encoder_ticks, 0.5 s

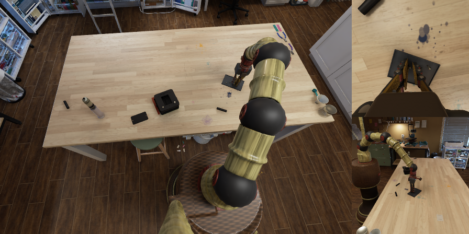R joints 25 54 23 56 0 46 164, 700 -311 22, -1 0 -100, 16 99 0, 13. Torso joints 257. Base. Camera 41 182 966, 41 -4 -91, -9 -100 0
2333,2667,2314,2691,2052,2566,3915,13,257,0,0,2048

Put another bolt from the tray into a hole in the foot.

2333,2669,2313,2689,2052,2568,3919,7,257,0,0,2048
